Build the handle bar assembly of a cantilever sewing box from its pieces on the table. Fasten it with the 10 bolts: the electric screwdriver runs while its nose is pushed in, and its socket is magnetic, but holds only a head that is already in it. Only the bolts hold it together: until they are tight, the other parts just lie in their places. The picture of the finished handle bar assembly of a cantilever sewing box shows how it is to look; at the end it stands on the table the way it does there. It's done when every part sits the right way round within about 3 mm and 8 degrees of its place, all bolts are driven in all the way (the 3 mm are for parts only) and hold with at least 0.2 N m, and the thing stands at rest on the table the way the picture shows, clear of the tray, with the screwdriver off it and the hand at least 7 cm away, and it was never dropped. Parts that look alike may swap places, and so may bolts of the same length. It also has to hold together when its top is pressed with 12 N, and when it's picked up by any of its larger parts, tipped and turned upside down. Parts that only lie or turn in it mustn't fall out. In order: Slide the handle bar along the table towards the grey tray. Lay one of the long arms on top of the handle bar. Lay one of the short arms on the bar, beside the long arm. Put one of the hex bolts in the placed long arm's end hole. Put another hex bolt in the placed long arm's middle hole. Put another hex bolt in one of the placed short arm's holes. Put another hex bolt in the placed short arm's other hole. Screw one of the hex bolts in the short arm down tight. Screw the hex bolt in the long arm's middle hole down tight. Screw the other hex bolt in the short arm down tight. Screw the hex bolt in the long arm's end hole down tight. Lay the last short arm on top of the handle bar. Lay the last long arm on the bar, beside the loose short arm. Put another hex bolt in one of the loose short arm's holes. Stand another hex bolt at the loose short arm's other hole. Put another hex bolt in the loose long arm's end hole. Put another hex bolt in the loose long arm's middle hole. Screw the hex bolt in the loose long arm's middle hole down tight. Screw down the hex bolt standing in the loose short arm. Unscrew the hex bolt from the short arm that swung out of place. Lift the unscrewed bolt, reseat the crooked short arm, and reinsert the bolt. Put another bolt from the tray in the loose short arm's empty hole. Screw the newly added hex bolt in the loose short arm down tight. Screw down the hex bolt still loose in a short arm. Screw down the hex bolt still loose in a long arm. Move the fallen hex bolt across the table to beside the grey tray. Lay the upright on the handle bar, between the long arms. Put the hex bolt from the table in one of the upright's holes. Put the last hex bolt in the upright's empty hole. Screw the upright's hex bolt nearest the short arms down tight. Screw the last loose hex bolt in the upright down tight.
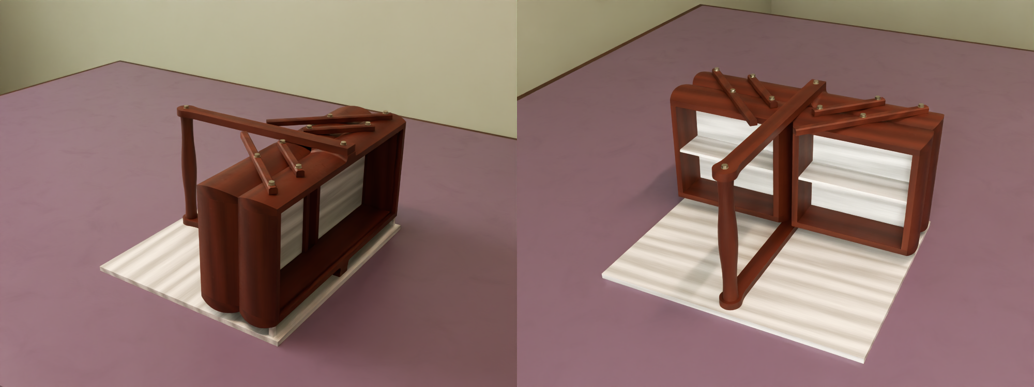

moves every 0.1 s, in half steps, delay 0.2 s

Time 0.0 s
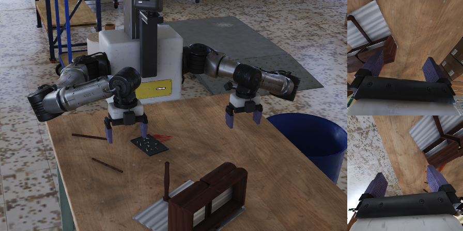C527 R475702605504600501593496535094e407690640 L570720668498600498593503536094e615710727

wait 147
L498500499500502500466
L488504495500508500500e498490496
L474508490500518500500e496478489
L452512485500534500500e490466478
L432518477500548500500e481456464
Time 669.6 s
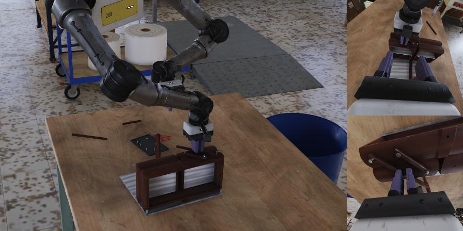C527 R528749667496600498423496436010e467664630 L513723703543538418411499454054e549682797

R500502500500380500500
R500500500500382500490
R500500500500382500500
R500500500500404500500
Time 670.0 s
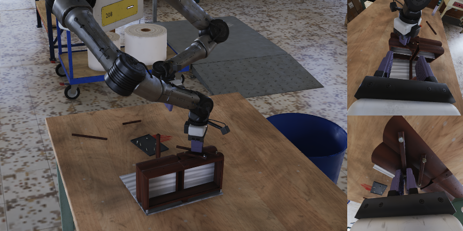C527 R529749666499600496501496400010e471659630 L513723703543538418411499454054e549682797

R502500501502450501500
R500500500500516500500
hold
hold
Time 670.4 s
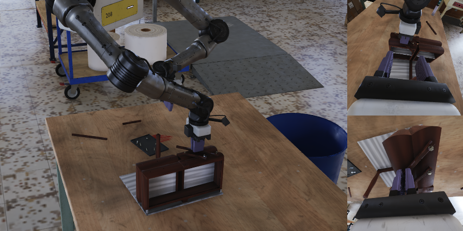C527 R530749665501600496536496407005e472657630 L513723703543538418411499454054e549682797

R500500500500500500500
hold
hold
R500500500500506500500
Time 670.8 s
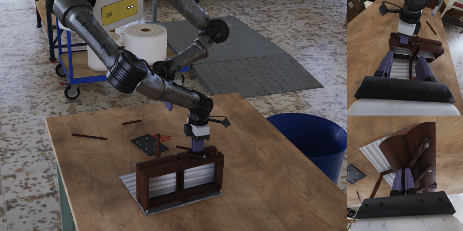C527 R530749665501600496532496405005e472658630 L513723703543538418411499454054e549682797

R499502502500544500500
R499502502500588500500
R499502502500612500500e487520502
R499502502500618500500
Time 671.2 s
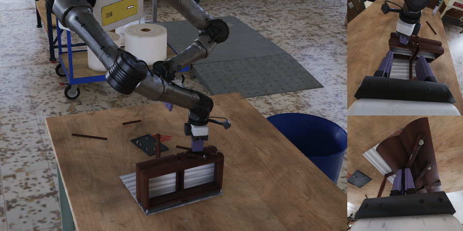C527 R529749666499600496488496401005e470660630 L513723703543538418411499454054e549682797

R499504502500618500500
R500504500500618500500
R498504499500618500500e486522504
R498504499500618500500
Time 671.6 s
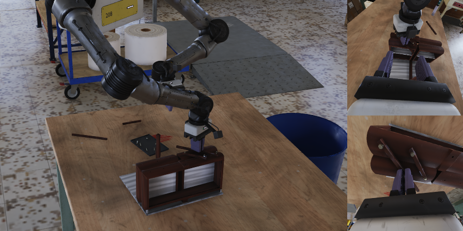C527 R528749667496600498422496437005e467665631 L513723703543538418411499454054e549682797

R498504499500618500500
R498504499500618500500
R497502500500618500500
R497502500502620501500e483524507
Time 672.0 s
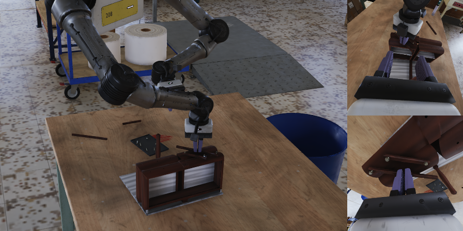C527 R529749669496600502405496530005e464670632 L513723703543538418411499454054e549682797

R497502500502620501500
R497502500500618500500
R497502500500616500500
R499502502500618500500
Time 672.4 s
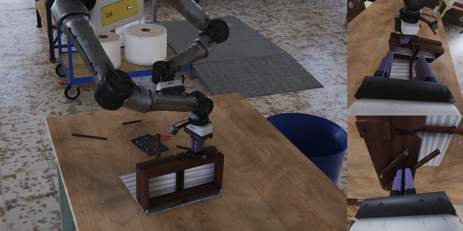C527 R530749669499600504454496588005e460675634 L513723703543538418411499454054e549682797

R499502502500618500500e485528517
R500502500500618500500
R500502500500618500500
R500502500500618500500
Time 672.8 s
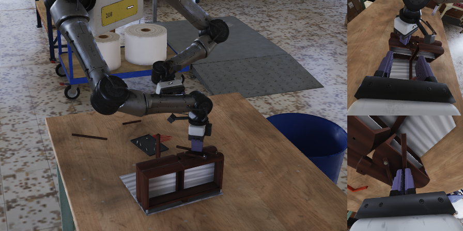C527 R532749669503600504539496592005e456682637 L513723703543538418411499454054e549682797

R500502500501618498500e483528525
R501502498501618498500
R500502497500618500500
R498502499500618500500
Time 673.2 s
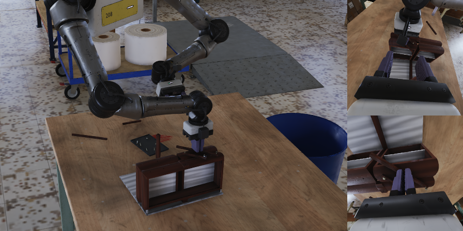C527 R532749667505600501596495528005e453688643 L513723703543538418411499454054e549681797

R498502499500618500500e488528535
R498502499500618500500
R498502499500618500500
R498502499500606500514
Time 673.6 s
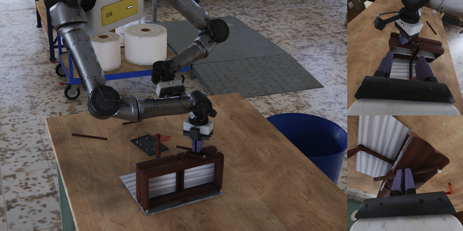C527 R531749665503600497576495435005e450695651 L513723703543538418411499454054e549681797

R500502500499528502505
R500502500499438502500
R500502500500390500500
R500500500500380500500
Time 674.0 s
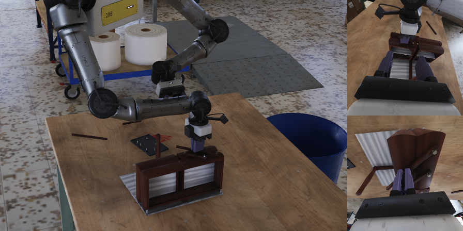C527 R530749665503600496569496428013e449697655 L513723703543538418411499454054e549681797

R498500499500380500500e513470455
R500500497500380500500
R500500497500380500500
R500500500500380500500
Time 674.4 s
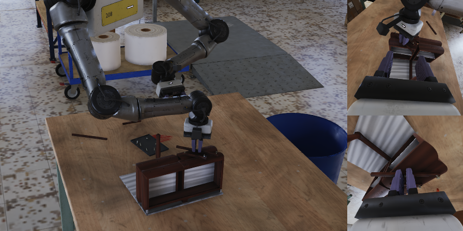C527 R532749667505600500598495520010e452691646 L513723703543538418411499454054e549682797

R500500500500380500500e518466468
R501500498500382500500
R500500497500382500500
R500500500500380500500
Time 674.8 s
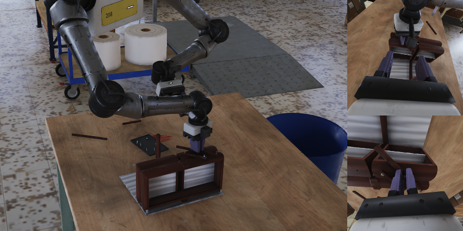C527 R532749668504600503555495583010e455684639 L513723703543538418411499454054e549682797

R502500501500380500500
R501500498500380500500e522466482
R498500499500380500500
R498500499500380500500
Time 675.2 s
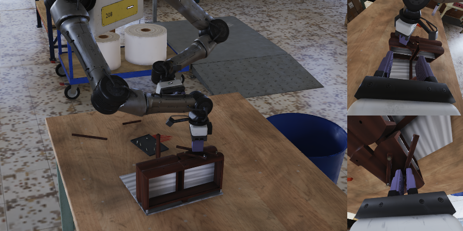C527 R530749669500600505458496591010e459677635 L513723703543538418411499454054e549682797

R500500500499382502500
R501500498499382502500
R502500501500380500500e522470490
R500500503500380500500
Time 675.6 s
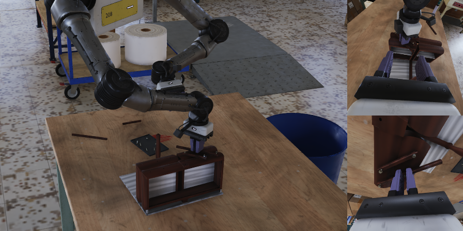C527 R529749668496600502403496525010e462671632 L513723703543538418411499454054e549682797

R500500503502382501500
R499500502502382501500
R500500500500380500500
R500500500500380500500e517472496
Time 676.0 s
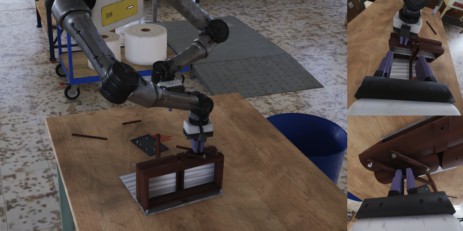C527 R528749667496600498414496449010e466666631 L513723703543538418411499454054e549682797

R500500500500380500500
R500498500500380500490
R500500500502382501500
R500500500500388500500
